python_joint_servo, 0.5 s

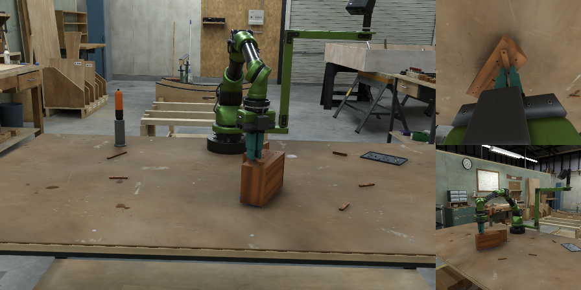R joints -7 43 0 66 -25 85 -42, 529 61 135, -1 0 -100, 41 -91 0, 10. Camera 1688 -30 473, -97 -1 -26, -1 100 3
arm.servo_j([-0.115, 0.746, 0.003, 1.146, -0.437, 1.489, -0.738])
arm.gripper.move(0.010)

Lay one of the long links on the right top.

arm.servo_j([-0.115, 0.751, 0.004, 1.155, -0.432, 1.471, -0.734])
arm.gripper.move(0.000)
